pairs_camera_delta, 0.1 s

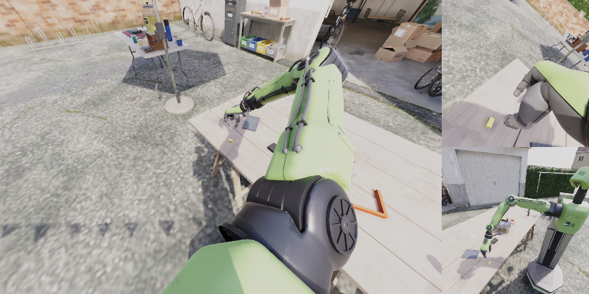R 58 -127 813, -3 63 78, -80 -48 36, 25, tips 15 19 124, 15 75 126, 7 44 74, -10 40 66. Base. Head -48 50. Camera 688, 0 -64 -77

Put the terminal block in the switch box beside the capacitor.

position x=+1 y=+13 z=+13 grip=+1 thumb thumb_x=+0 thumb_y=+0 thumb_z=+0 middle middle_x=+0 middle_y=+0 middle_z=+0 ring ring_x=+0 ring_y=+0 ring_z=-1 | base forward=+0 left=+0 turn_left=+0.0 | head pan=+0.1 tilt=+0.1
